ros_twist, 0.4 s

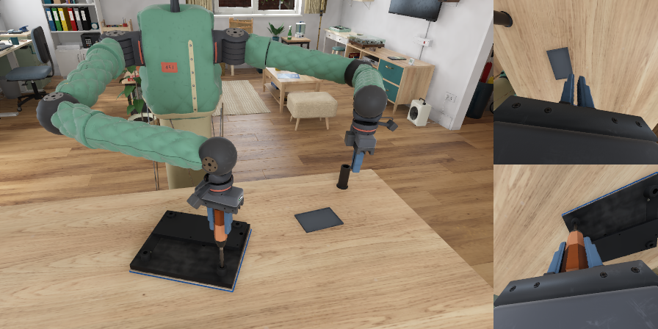R 906 76 201, 0 0 -100, -53 -85 0, 31. L 784 506 262, 0 0 -100, 97 -26 0, 8. Base. Camera 1530 20 758, -84 17 -51, 19 98 1

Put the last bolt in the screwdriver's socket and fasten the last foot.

right_twist: {linear: {x: 0.001, y: 0.001, z: -0.015}, angular: {x: 0.00, y: 0.00, z: 0.00}}
right_gripper: {position: 0.000}
left_twist: {linear: {x: 0.000, y: 0.000, z: 0.000}, angular: {x: 0.00, y: 0.00, z: 0.00}}
left_gripper: {position: 0.009}
cmd_vel: {linear: {x: 0.000, y: 0.000}, angular: {z: 0.000}}
